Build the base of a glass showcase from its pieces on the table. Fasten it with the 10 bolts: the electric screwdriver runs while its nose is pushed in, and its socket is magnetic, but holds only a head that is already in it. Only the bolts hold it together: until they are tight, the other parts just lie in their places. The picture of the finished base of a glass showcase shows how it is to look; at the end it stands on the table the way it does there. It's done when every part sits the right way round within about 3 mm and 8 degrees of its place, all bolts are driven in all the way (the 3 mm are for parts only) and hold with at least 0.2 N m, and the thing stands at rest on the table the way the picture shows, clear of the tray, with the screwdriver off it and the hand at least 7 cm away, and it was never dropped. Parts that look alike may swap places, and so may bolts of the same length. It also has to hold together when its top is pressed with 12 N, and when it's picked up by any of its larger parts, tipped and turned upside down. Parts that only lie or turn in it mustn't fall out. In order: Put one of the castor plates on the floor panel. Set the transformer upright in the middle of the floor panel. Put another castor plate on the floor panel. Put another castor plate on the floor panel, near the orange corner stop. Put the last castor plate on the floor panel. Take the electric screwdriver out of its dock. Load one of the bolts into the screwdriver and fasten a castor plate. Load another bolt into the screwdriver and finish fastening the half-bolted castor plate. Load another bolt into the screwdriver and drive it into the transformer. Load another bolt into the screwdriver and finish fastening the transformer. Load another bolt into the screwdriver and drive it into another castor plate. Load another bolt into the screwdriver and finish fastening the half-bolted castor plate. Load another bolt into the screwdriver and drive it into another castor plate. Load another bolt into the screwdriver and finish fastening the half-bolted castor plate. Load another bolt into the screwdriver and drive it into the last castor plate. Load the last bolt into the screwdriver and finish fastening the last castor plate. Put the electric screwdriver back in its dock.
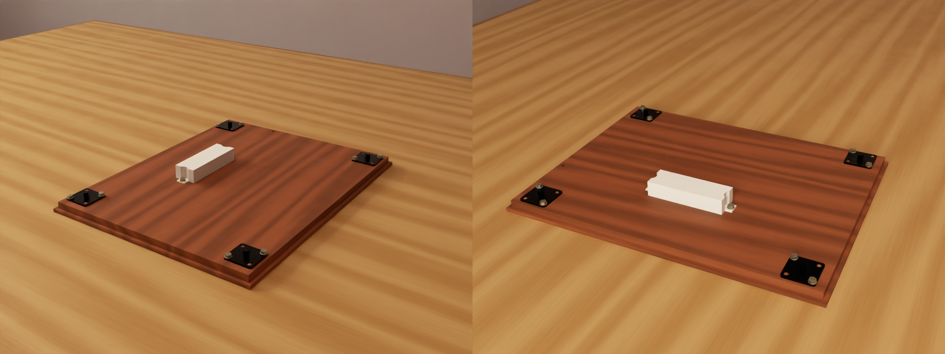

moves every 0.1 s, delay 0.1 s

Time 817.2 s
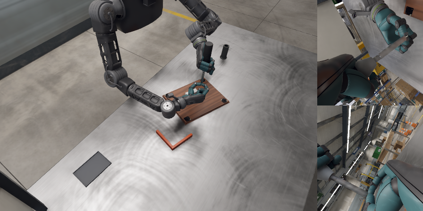C550 R553697450542476588590498457000t518539606i520551607m506545564r490542557e440706472 L564666438579521443561470573000t537435602i520465572m505466571r491470568e577675558

R500506501
R500506501m500500501r500500501
R500505499t500502499i500498499
R500504499i500498500
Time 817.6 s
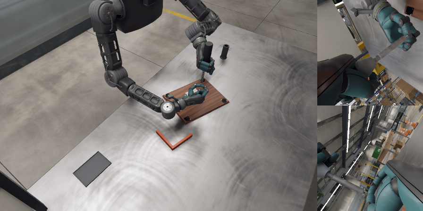C550 R553700450542476588590498457000t518540605i520550606m506544565r490542558e440706472 L564666438579521443561470574000t537435602i520465572m506466571r491470568e577675558

hold
Li502491484
Rt500503499
Ri500498499
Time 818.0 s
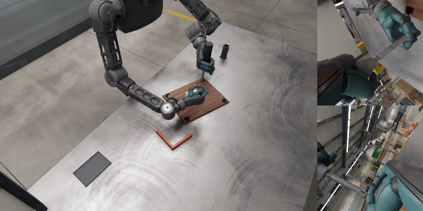C550 R553700450542476588590498457000t518540606i519550607m506544565r490542558e440706473 L564666438579521443561470573000t537435602i520465572m506466571r491470568e577675558

Rm500500501 Lt497494497
hold
Lm500490483
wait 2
Lr498488480
hold
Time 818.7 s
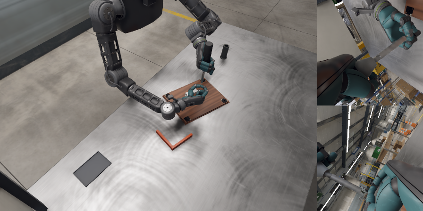C550 R553700450542476588590498457000t518540606i519550607m506544566r490542558e440706473 L564666438579521443561470573000t537435602i520465572m505466571r491470567e577675558

hold
R500500499
R499502496 L499499499
R497503492 L497500497500501501500r499488481
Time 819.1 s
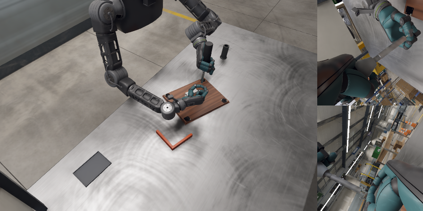C550 R553700450542476588590498457000t518540606i519550607m506544566r490542558e440706472 L564666438579521443561470573000t537435602i520465572m505466571r491470567e577675558

R493504487 L495503494500502501500
R489504483498500501500 L493507492501502501500
R482502478494501503500 L490510490501503501500
R474498475489501505500r500500501 L488513488500505501500
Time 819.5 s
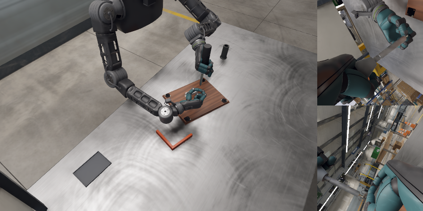C550 R550702444542478588590498457000t518540606i519550607m506544566r490542558e440705470 L562668435578521441563470572000t537435602i520465572m505466571r491470567e576676557

R466493474483502508500t500501500i500501500m500500502r500499503e464490476 L486518486500506501500
R462490476479502511500t500498500i499506500m500499505r500499505 L485521485500506501500
R459487478476502513500t500496501i499508501m500500505r500499505 L483523483500506501500r500488481
R458486478474502513500t500494501i499508501m500501504r500499505 L482524483501506501500
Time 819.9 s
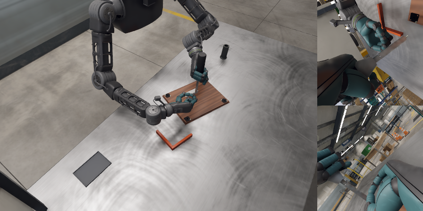C550 R535700433546507589589499454000t518539606i519554607m506543570r490541563e426702461 L555676429573521435569471567000t537435602i520465572m505466571r491470567e573678555

R457487478474502514500t500496500m500500502 L483524483501506501500
R455489477474502514500t500496500i500503500m500500502r500500501 L483523483501506501500
R453491476474502514500i500502500 L483524484500506501500
R453492476474502515500t500497500i500502500m500500502 L484524484500506501500
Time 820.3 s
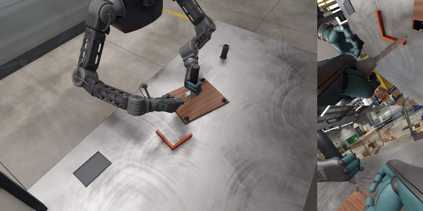C550 R516697423543549576588498452004t518534606i518560608m507544573r490540566e406691452 L548686421567521429574471561000t537435602i520465572m505466571r491470568e568680552

R454495478475502515500 L485525485501506501500
R456498479475502515500 L487523486501505501500
R457499480475502515500 L489522488501505500500
R458499481475502516500 L491520490501504500500
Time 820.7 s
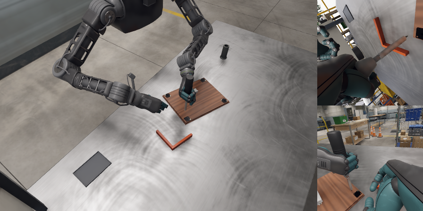C550 R497696413530581550586499449007t517531606i518562608m507544575r490540566e389676449 L542697415561522424578471555000t537435602i520465572m505466571r491470568e564682548

R458500480475503516500 L493517493r499488481
R460501480476502516500 L495514495500502501500
R465503481479502514500 L497510498
R472503483483502512500 L500507499
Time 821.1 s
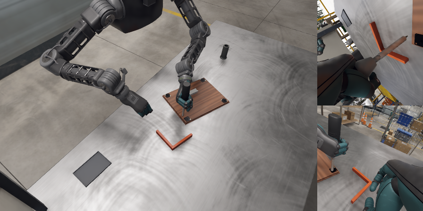C550 R478697403511598517584500446007t517531606i518562608m507544575r490540566e377666452 L539704412558521421581471552000t537435602i520465572m505466571r491470567e560683546

R480504488488501509500 L501504500
R487503492492501506500 L500502500
hold
hold
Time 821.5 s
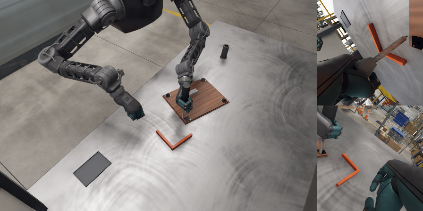C550 R470699398500600501583500445007t517531606i518562608m507544575r490540566e374666456 L539706412558521421581471552000t537435602i520465572m505466571r491470567e559684546

hold
hold
R500500500
hold
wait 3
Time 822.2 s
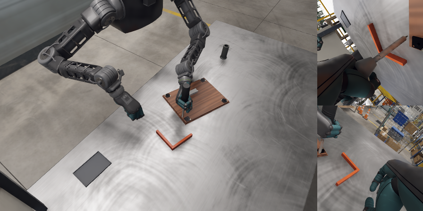C550 R470699398500600501583500445007t517531606i518562608m507544575r490540566e373666456 L539706412558521421581471552000t537435602i520465572m505466571r491470567e559684546

hold
Lr498488481
hold
L502500499
L505501498502500501500
L507502498
L507502498r499488481
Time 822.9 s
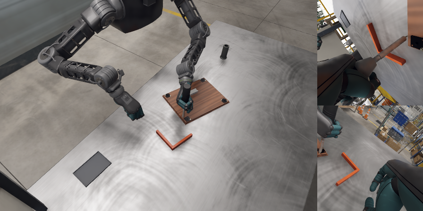C550 R470699398500600501583500445007t517531606i518562608m507544575r490540566e373666456 L540706412558522422581471552000t537435602i520465572m505466571r491470567e560684546

L505503499
L502502499
L501502500
L500501500
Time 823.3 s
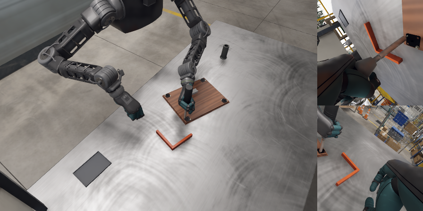C550 R470699398500600501583500445007t517531606i518562608m507544575r490540566e373666456 L542708411558522422581471551000t537435602i520465572m505466571r491470567e560683546

L500502500
L499503500
L499504500r500488481
L499503500
hold
